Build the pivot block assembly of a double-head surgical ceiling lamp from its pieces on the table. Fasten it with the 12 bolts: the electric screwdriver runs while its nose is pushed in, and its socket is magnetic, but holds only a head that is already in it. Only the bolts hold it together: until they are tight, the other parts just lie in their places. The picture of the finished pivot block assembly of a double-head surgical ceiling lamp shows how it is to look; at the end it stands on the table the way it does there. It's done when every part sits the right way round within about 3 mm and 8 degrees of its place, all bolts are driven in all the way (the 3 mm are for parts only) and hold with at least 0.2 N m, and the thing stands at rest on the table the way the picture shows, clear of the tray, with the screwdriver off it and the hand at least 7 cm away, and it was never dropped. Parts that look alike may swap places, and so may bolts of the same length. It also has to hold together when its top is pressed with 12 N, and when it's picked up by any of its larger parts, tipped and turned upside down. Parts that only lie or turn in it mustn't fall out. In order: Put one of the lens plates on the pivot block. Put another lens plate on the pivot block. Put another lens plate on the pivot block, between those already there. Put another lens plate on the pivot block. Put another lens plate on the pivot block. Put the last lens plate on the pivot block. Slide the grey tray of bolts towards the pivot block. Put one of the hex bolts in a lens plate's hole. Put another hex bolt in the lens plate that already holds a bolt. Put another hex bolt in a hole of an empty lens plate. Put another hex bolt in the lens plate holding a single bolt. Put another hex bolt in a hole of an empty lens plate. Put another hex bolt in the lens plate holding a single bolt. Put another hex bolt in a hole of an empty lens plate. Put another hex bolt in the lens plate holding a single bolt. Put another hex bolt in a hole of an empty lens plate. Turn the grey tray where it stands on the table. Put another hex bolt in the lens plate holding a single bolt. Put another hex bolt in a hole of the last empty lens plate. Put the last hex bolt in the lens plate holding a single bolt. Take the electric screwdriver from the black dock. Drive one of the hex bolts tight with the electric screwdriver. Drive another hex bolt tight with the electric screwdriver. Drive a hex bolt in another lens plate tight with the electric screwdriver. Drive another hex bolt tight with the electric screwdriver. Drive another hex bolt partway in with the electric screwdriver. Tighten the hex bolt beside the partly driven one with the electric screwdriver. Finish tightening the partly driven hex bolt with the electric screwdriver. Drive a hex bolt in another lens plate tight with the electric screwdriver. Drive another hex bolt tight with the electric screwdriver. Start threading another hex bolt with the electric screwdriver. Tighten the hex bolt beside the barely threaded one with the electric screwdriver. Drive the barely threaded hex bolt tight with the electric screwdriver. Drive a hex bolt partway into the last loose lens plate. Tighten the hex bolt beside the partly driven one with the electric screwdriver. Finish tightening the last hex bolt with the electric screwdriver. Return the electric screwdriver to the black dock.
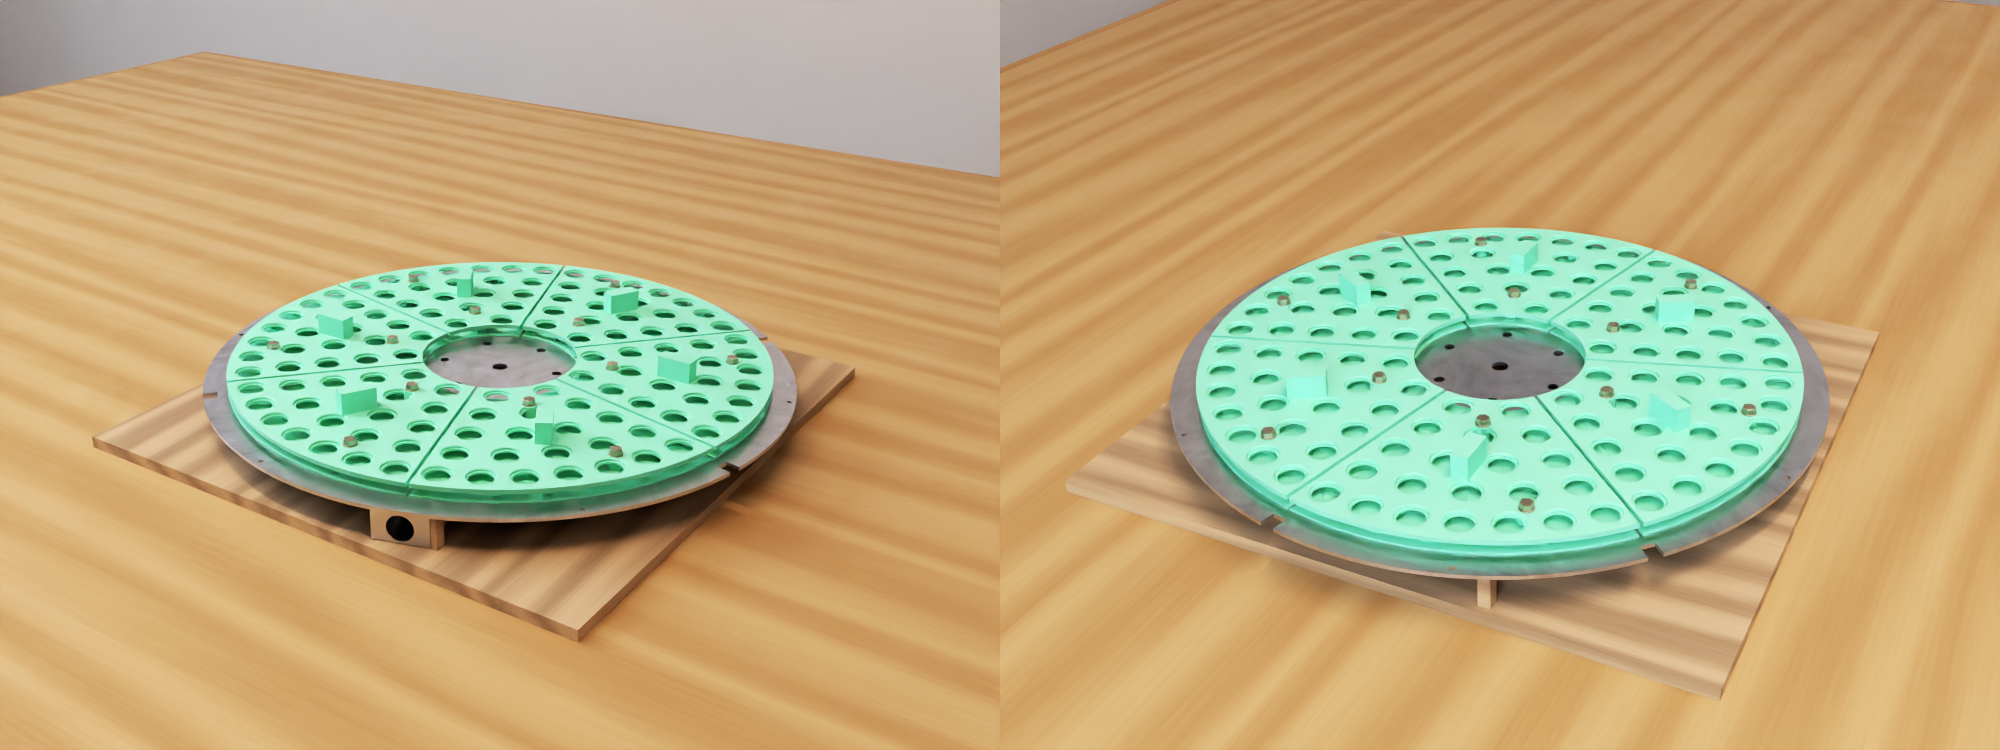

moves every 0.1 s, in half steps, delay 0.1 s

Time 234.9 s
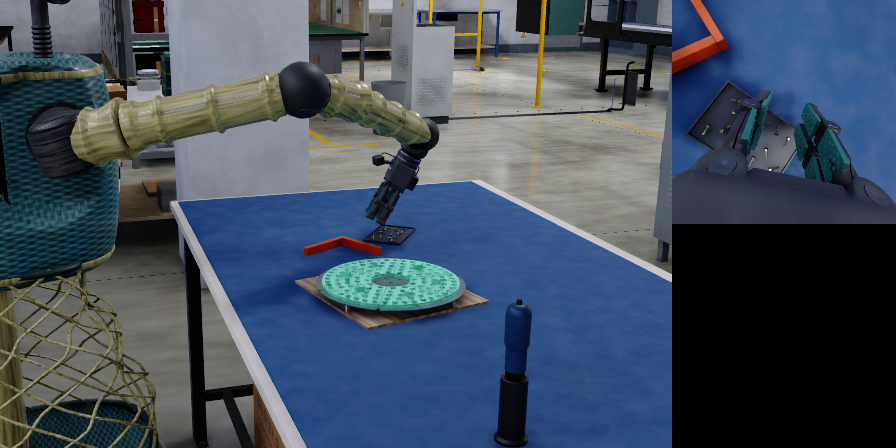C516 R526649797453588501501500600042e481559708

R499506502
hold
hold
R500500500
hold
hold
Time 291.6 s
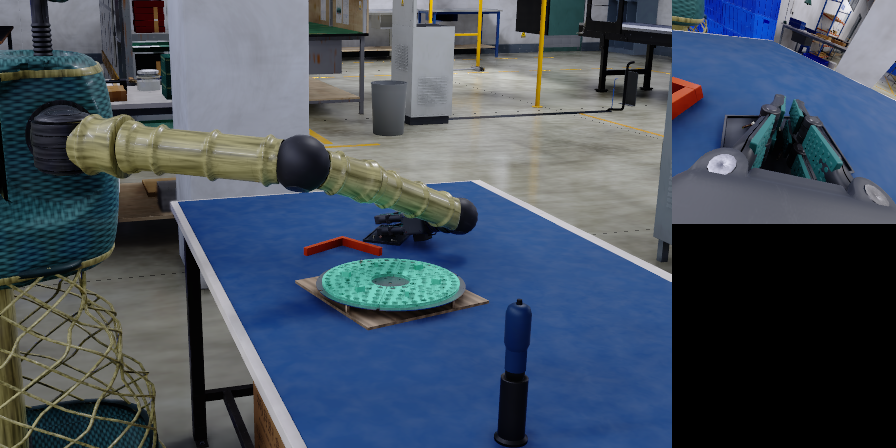C516 R530653786427527563566500575009e482592685

R499500502500500500495
R500496500
hold
R499496502
R499494502
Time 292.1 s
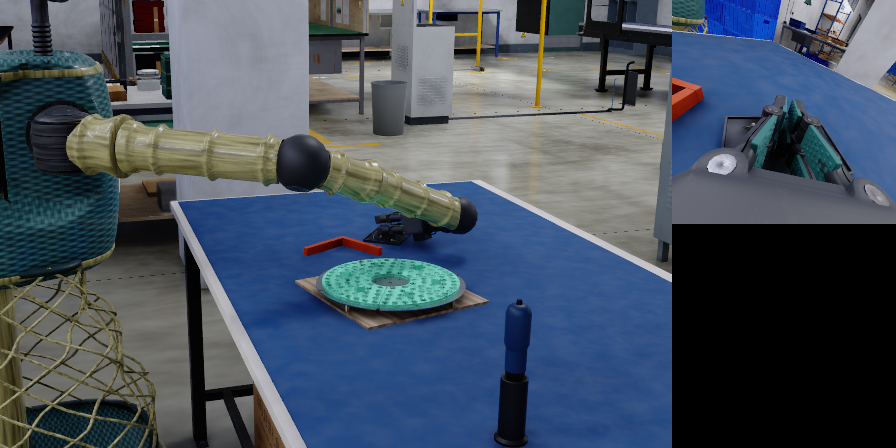C516 R530653786427527563566500575006e482592684

R499488502
R500484500
R500480500
R499480502
R499486502
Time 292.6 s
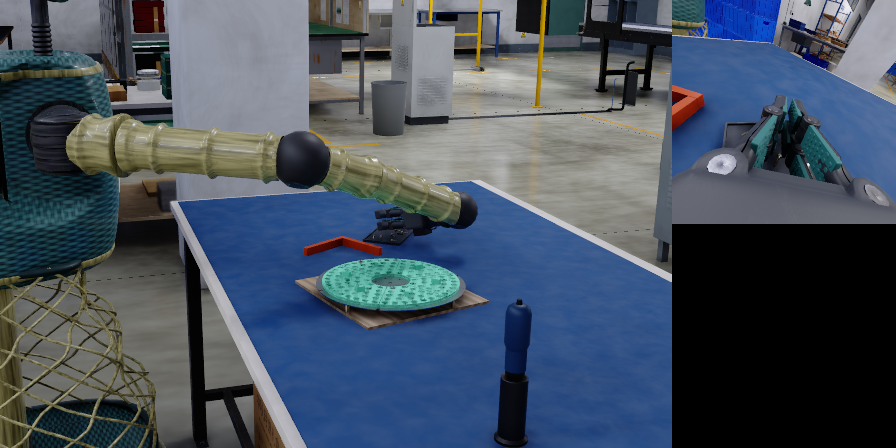C516 R530649787427527563566500575006e482590684

hold
hold
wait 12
R500494500
R500488500
R498480499
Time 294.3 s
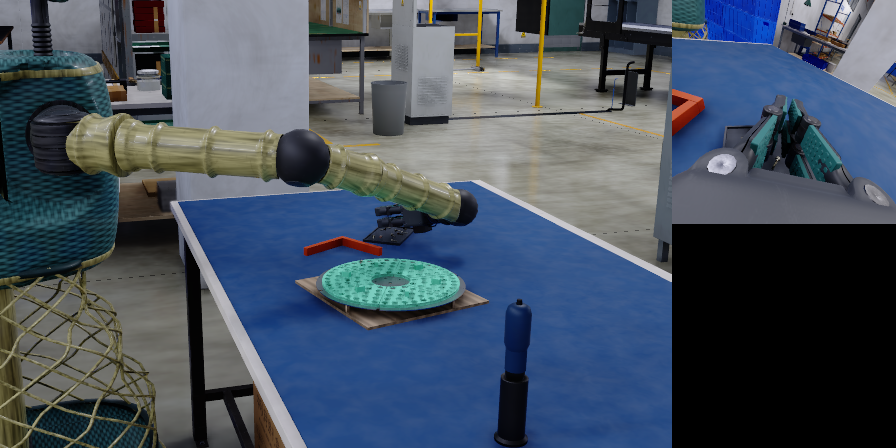C516 R530648787427527563566500575006e482589683

R498474499
R498468492496500495500
R496464484492500491500
R495460469487500486500
R493464457482500478500e481442450
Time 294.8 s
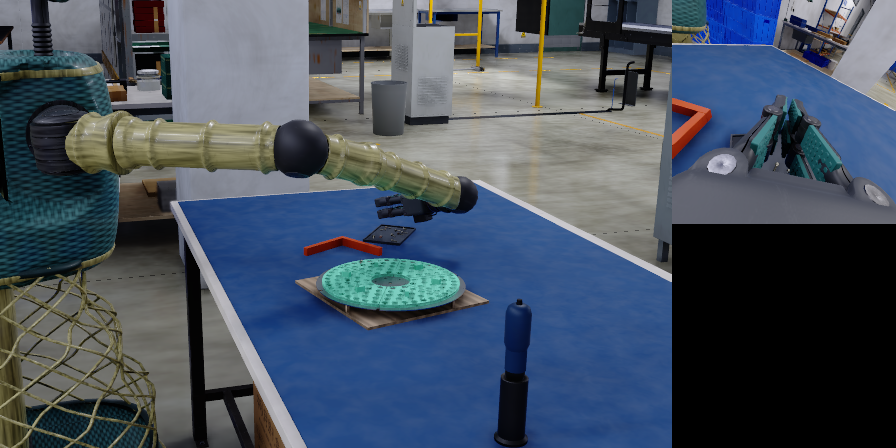C516 R529640784429533562566500575006e480580678

R490472441475498472500
R488480429469498466500
R487484419467494458500e463416437
R484492412463488453500
R482496407463484453500
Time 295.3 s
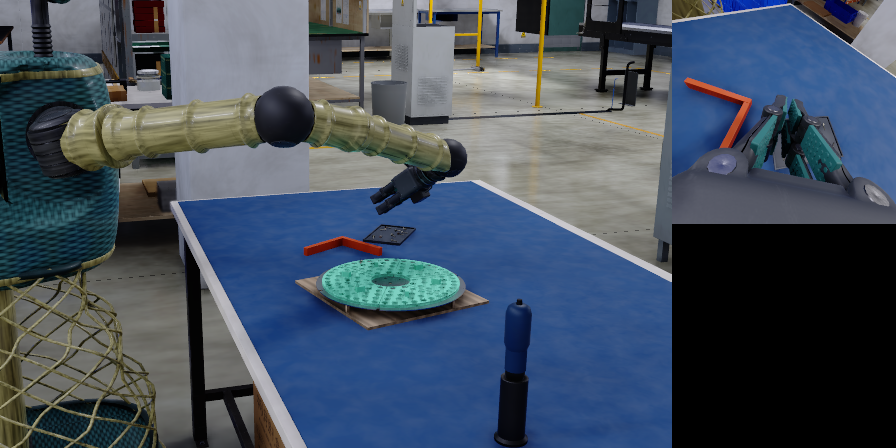C516 R527634765443567547563499577006e471559661

R484500408464480451500e455432446
R484500408466474450500
R482502407468470451500
R482504404473468454500e445464436
R484504403480468458500
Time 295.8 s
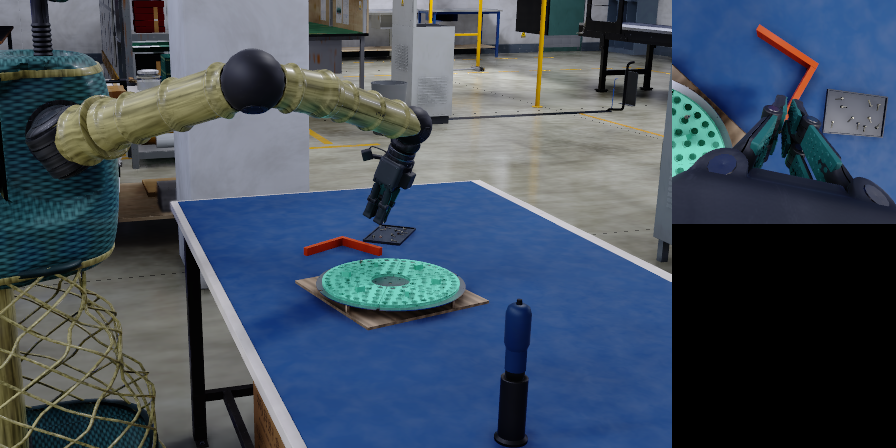C516 R522635740475596514545499589006e457545645

R487504395485468466500
R489502392490468473500e437518413
R492504398492468482500
R495510405494472490500
R497514417498476496500e455542442
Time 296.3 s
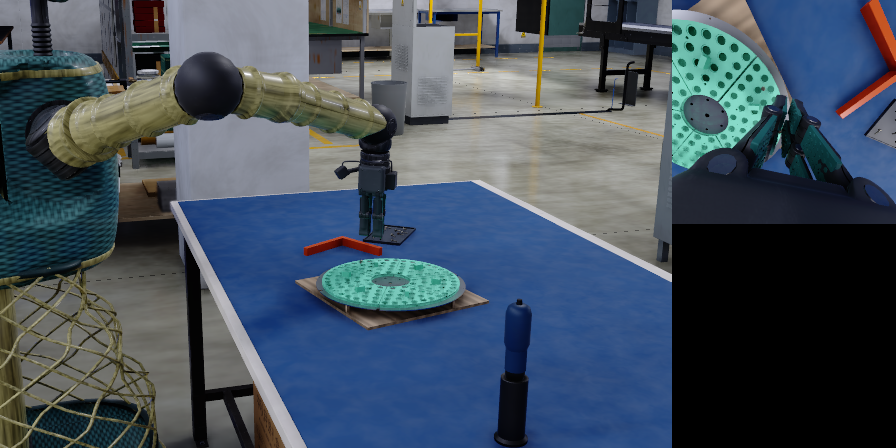C516 R519636712499600501517499599006e441549623

R496518431498480499500
R498522448497484501500
R498524467497488501500
R499524486
R499522495
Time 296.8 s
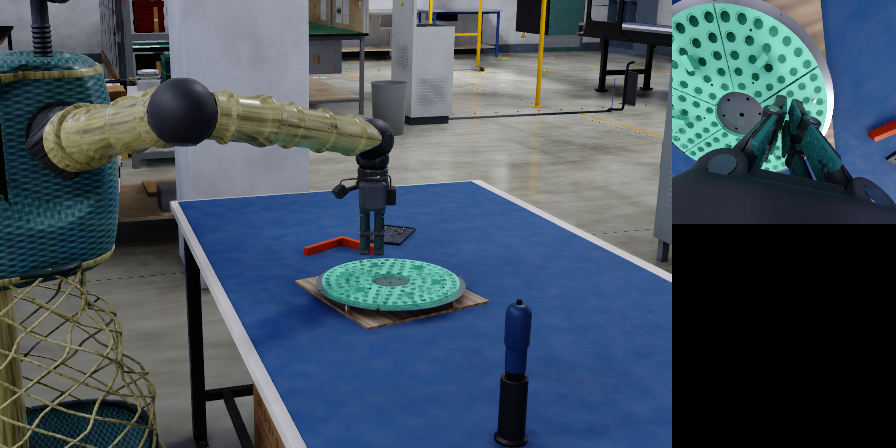C516 R519642698500600501502499600006e435557615

R498518499500500500500
R498514499
R500506500
R501502503
hold
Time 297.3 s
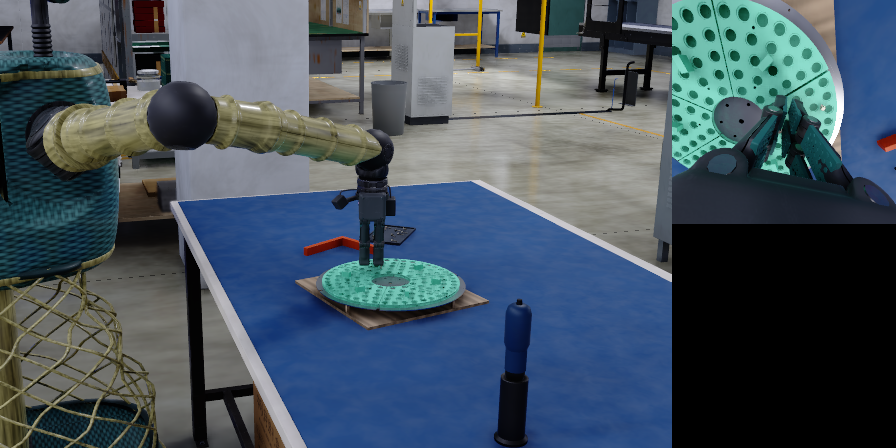C516 R519646697500600501502499600006e435557615

hold
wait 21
R497500501
R497502501
R498502499
R500502500
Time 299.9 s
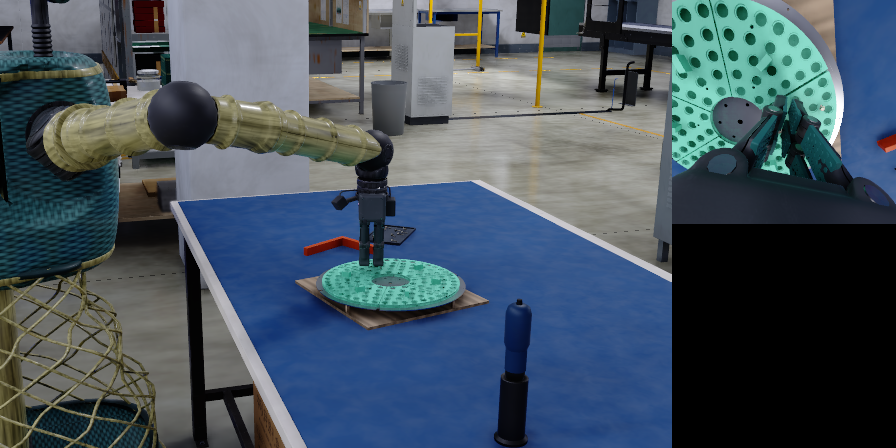C516 R518646697500600501502499600006e435558615

R499504502
R499504502
R499504502
hold
R497504501
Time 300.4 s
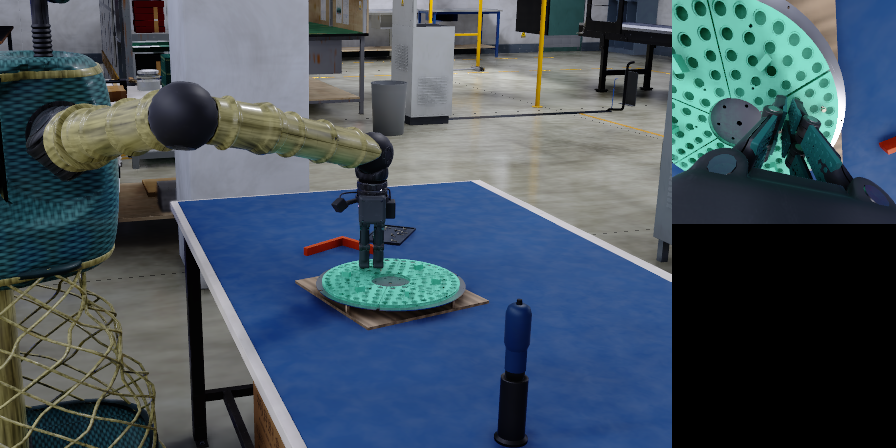C516 R518647697500600501502499600006e436558616

R497504501
R497504501
hold
hold
R500500500
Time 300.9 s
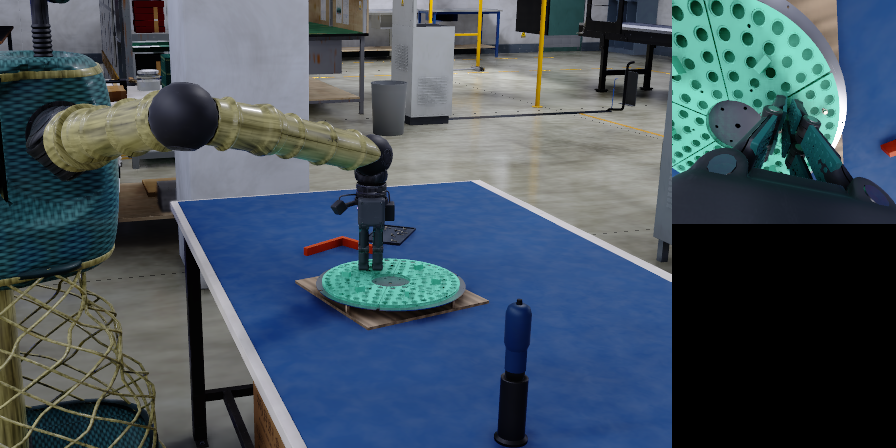C516 R518648697500600501502499600006e436558615

hold
hold
hold
hold
hold
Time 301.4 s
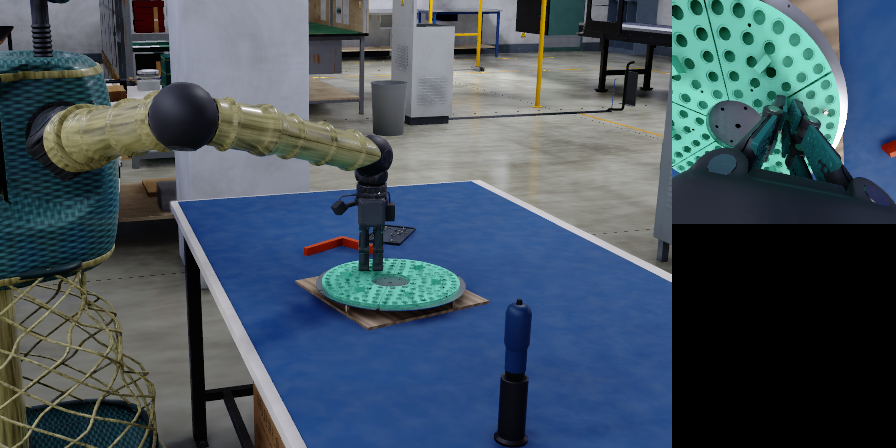C516 R518649697500600501502499600006e436558615

hold
hold
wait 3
R499500502500500500507
hold
hold
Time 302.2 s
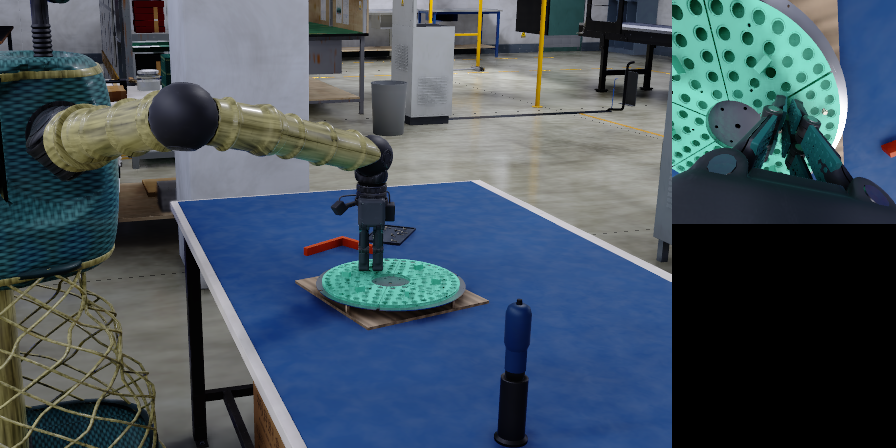C516 R518649697500600501502499600014e436558616

hold
R497496501
R497494501
R500490500
R502484501
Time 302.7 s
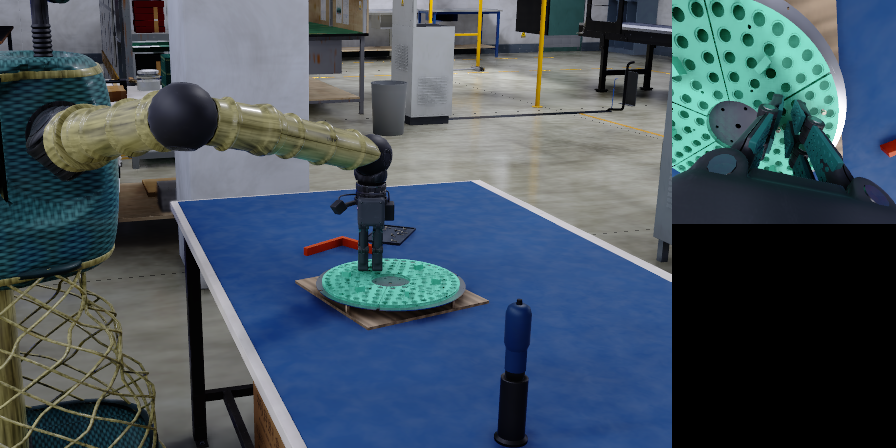C516 R518648697500600501502499600013e435558615

R499478502500500500513e498502496
R499476502
R497478501500500500521
R499480502
R499484502
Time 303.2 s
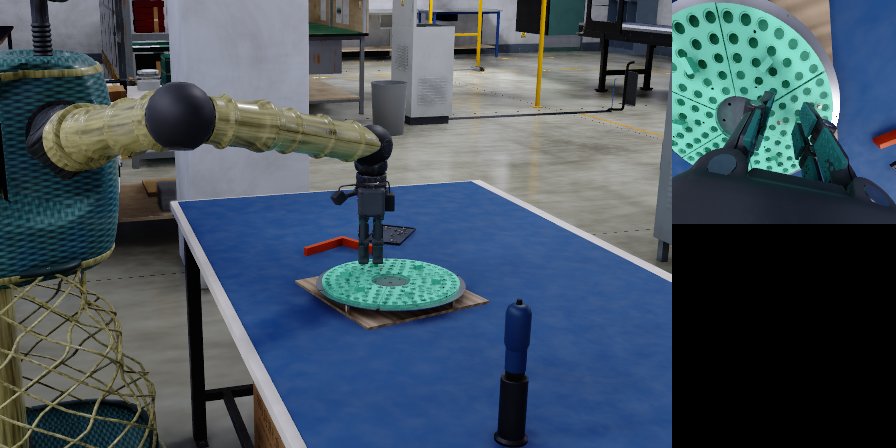C516 R518642697500600501502499600034e434557614

R499490502
R499494502
hold
hold
R500498500
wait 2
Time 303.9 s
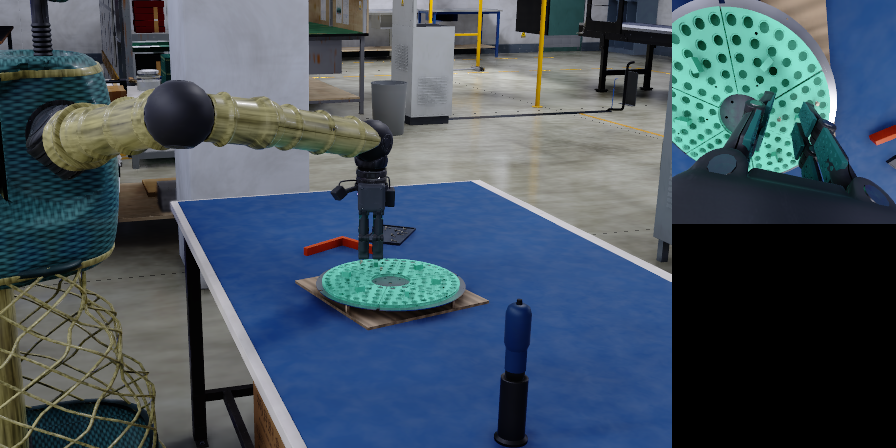C516 R518641697500600501502499600034e434557614

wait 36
R499498502
hold
R499496502
R500496504
R501494510499500502500
R502494520
R503494534500500504500
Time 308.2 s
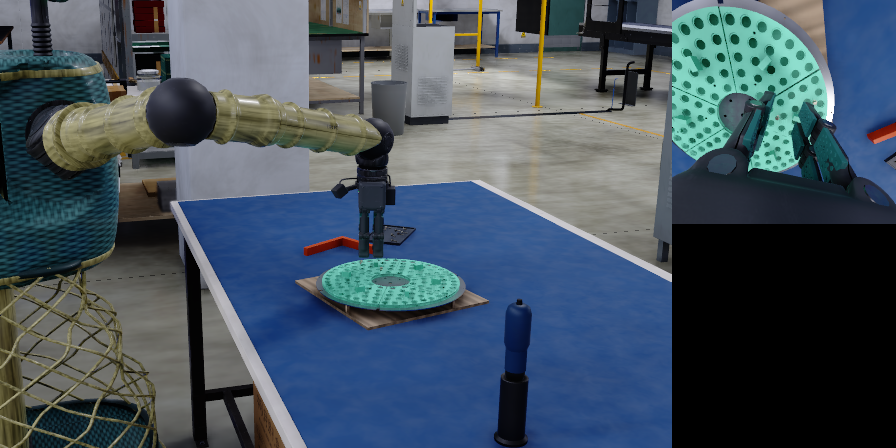C516 R518640699499600500502500600034e436555616

R503494550500500507504
R506496566499500509500e544474551
R508496578501500510500
R508498590502500513500
R508496597501498514500e561472586
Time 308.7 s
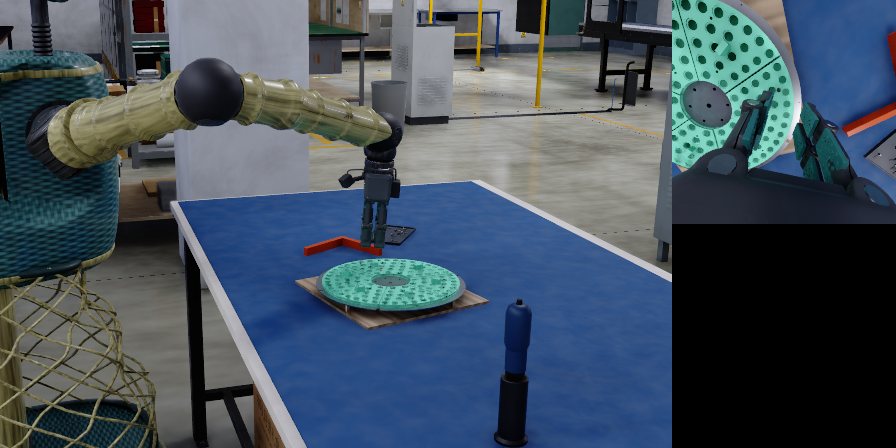C516 R520639717490600501502499600038e448547632

R507496603501498514500
R509494604501500514500e558486591
R509494604501500514500
R512496604501500514500e552496595
R512496604501500514500
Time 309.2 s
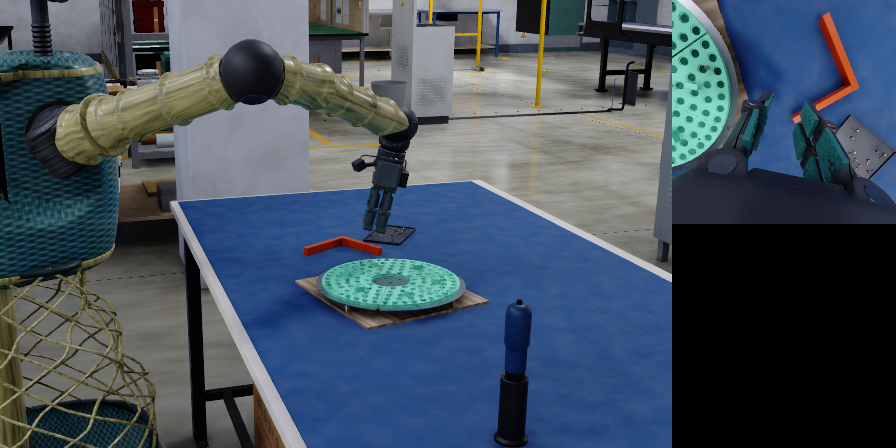C516 R523638745476597500501500600038e464543658

R509496604501500514505e545506593
R509496604502500513500
R510498603502500513496e537516595
R508498602499500513500
R508500597499500513500e530524596
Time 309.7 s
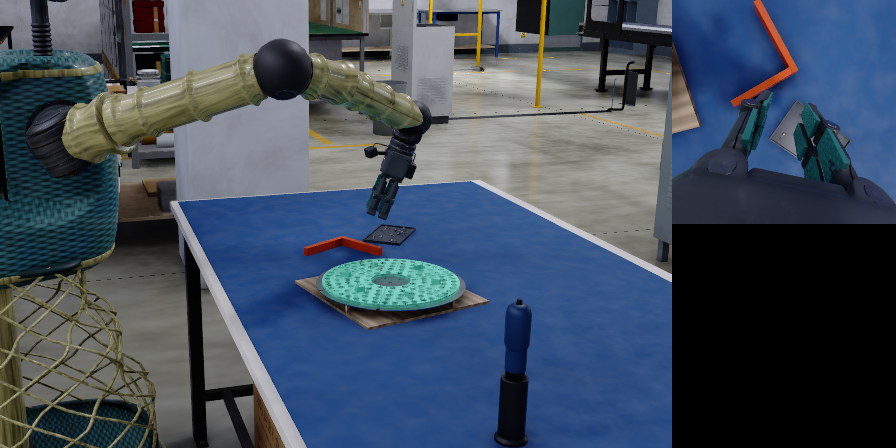C516 R526637773463593500501500600041e475546685

R510506591500500512500
R508514578501500510500
R506522566502500508500
R503528550500500507504e515534550
R503532534
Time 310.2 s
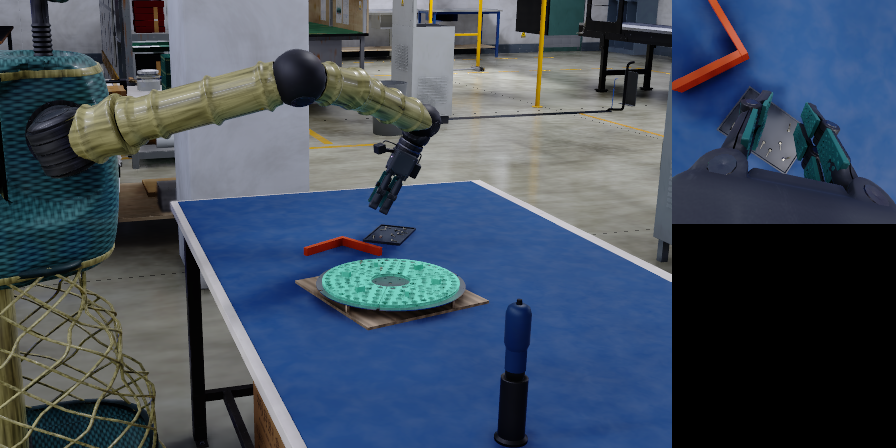C516 R528641793454589500500500600041e480554705

R503532523501500503500
R501532510502500501497
R498526503
R498520499
R499512502
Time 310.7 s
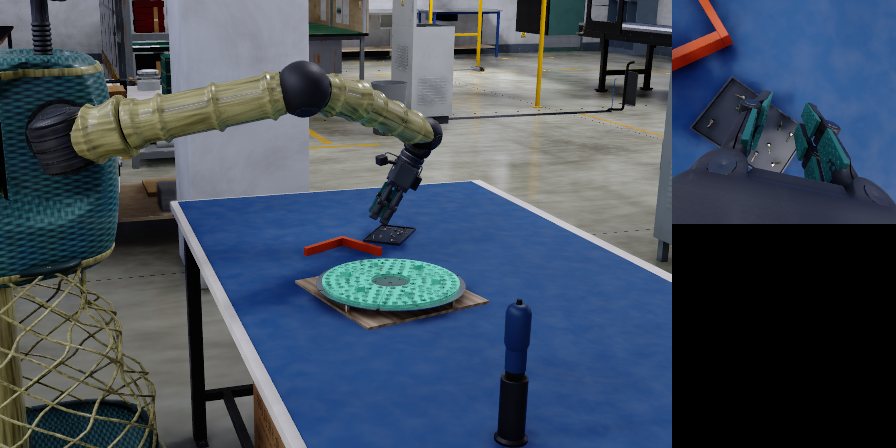C516 R528649796453588501500500600041e482559709

R499506502
hold
R498500499
hold
hold
hold
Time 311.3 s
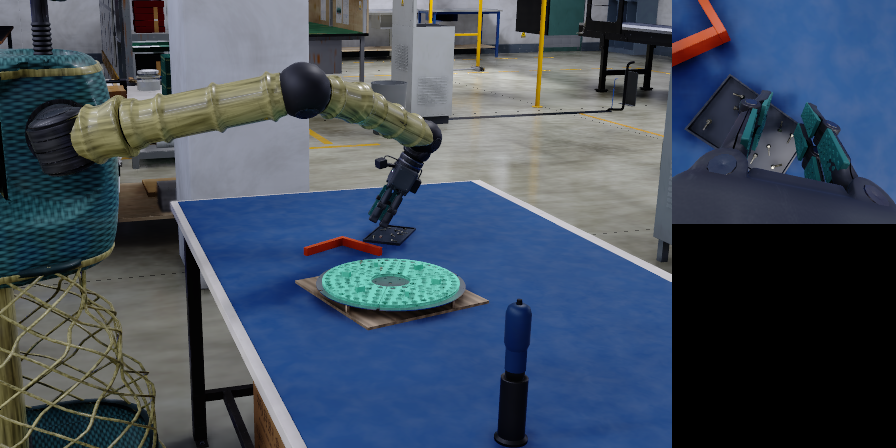C516 R528650796453588501500499600041e482559709

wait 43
R500500500500500500467
R497500501
R496502502
R496502502
R496504502
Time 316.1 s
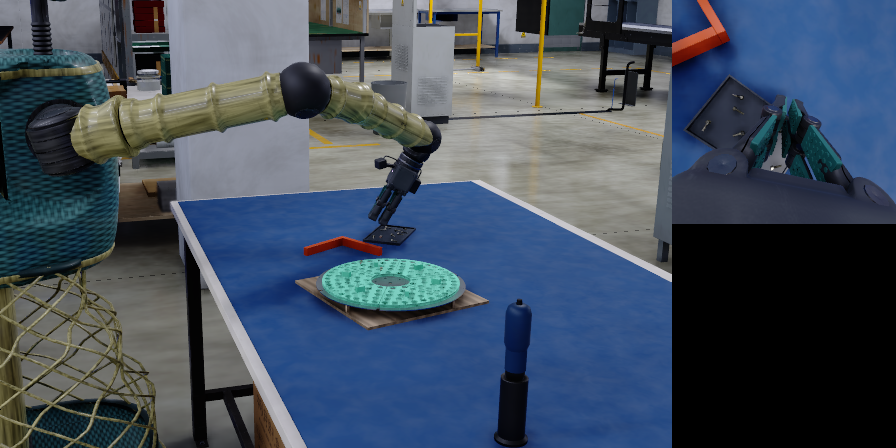C516 R527651797453588501500499600007e482559709

R495504501
hold
R496502502500502500500
R496504502
R497508501
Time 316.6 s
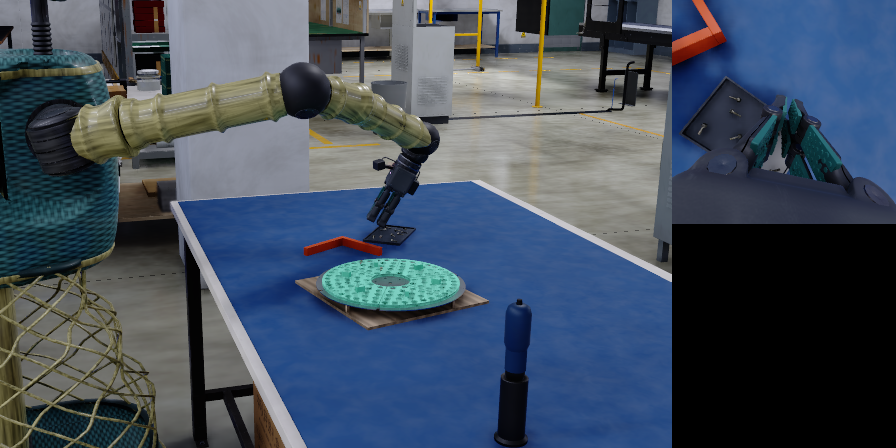C516 R526652797453588501501499600007e482559709

R500508500
R500508500e500510500
R499506502
R499504502
R500502500
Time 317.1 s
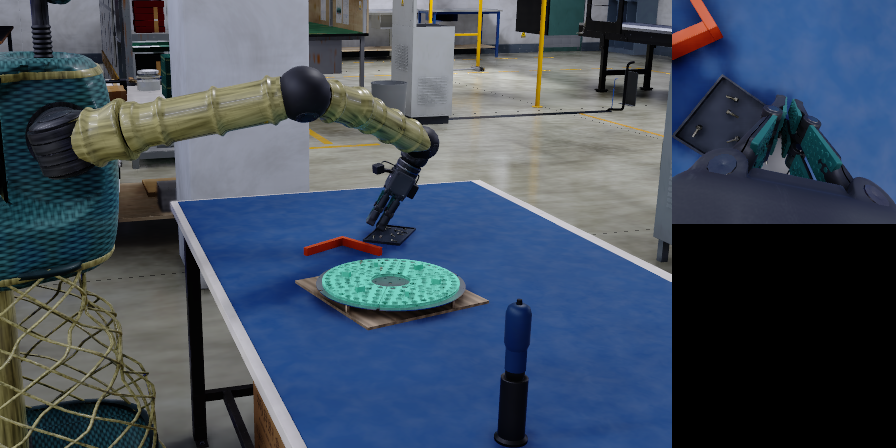C516 R526654797453588501501499600007e482561709

R500504500
R500500500
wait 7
R500500500500500500495
hold
hold
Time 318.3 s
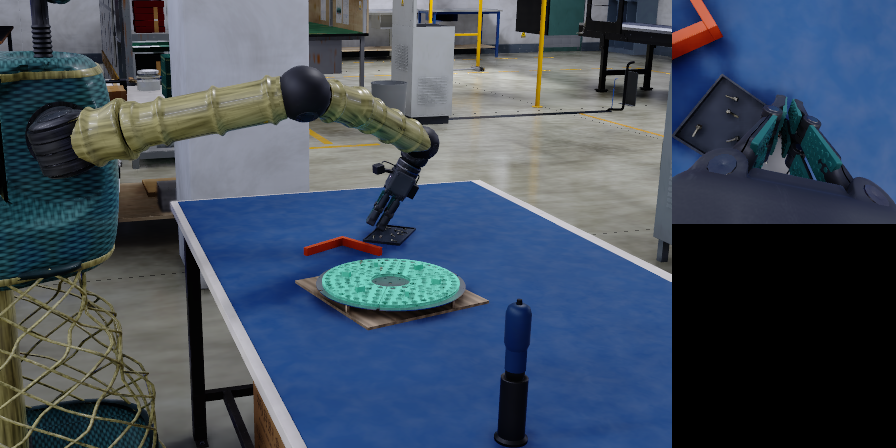C516 R526654797453588501501499600002e482561709

hold
hold
R499496502
R499494502
R500490500
R500488500
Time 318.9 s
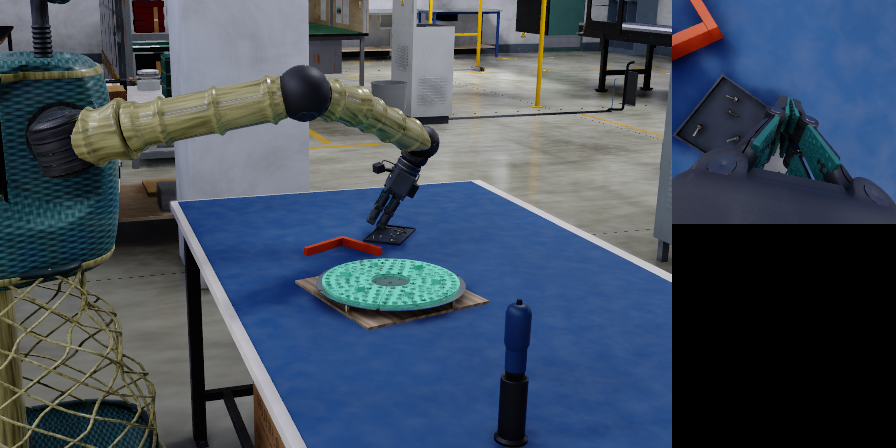C516 R526653797453588501501499600002e482560709

R500490500
R498494499
hold
hold
R499500502
hold
